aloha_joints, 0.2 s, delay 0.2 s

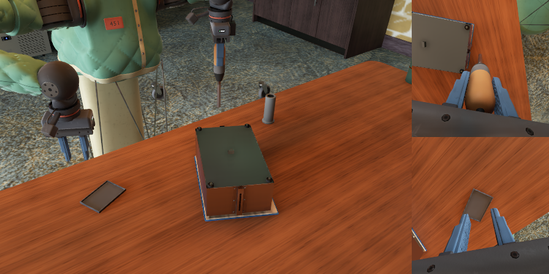R joints 113 67 -116 119 -85 81 77, 659 -378 209, -1 1 -100, -47 -88 -1, 34. L joints 111 43 -98 124 106 -87 -41, 603 104 335, 0 1 -100, -87 50 1, 35. Torso joints 626. Camera 1476 -539 791, -68 46 -57, 56 83 0
[1.939, 0.757, -1.707, 2.161, 1.850, -1.527, -0.711, 0.32, 1.970, 1.172, -2.029, 2.074, -1.484, 1.418, 1.350, 0.31, 0.626]

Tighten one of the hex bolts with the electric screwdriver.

[1.916, 0.589, -1.705, 2.085, 1.840, -1.485, -0.626, 0.23, 1.973, 1.172, -2.027, 2.076, -1.483, 1.420, 1.352, 0.31, 0.625]
